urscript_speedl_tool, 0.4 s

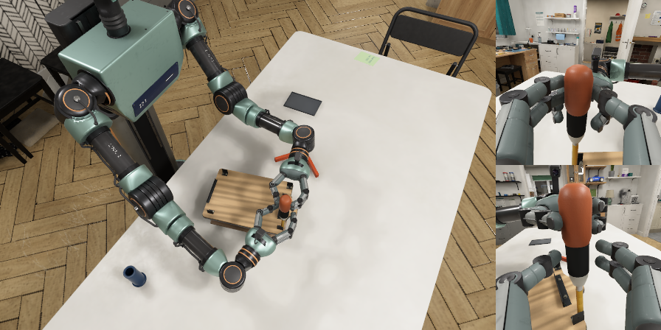R 58 879 416, 62 2 79, 79 -1 -62, 42, tips 0 -30 145, 12 29 146, -12 29 147. L 64 835 428, -31 1 -95, -95 0 31, 27, tips 0 22 145, 12 -22 146, -12 -22 146. Base. Camera 1088, -4 83 56, 100 5 0

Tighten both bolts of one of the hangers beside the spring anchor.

speedl(in_tool([0.007, 0.000, 0.000, 0.00, 0.00, 0.00]), a=5) # right
rq_move(167) # right
set_thumb([0.000, 0.000, 0.000]) # right
set_index([0.000, 0.000, 0.000]) # right
set_middle([0.000, 0.000, 0.000]) # right
speedl(in_tool([0.008, 0.000, -0.001, 0.00, 0.00, 0.00]), a=5) # left
rq_move(230) # left
set_thumb([0.000, 0.000, 0.000]) # left
set_index([0.000, 0.000, 0.000]) # left
set_middle([0.000, 0.000, 0.000]) # left
set_base([0.000, 0.000, 0.000])
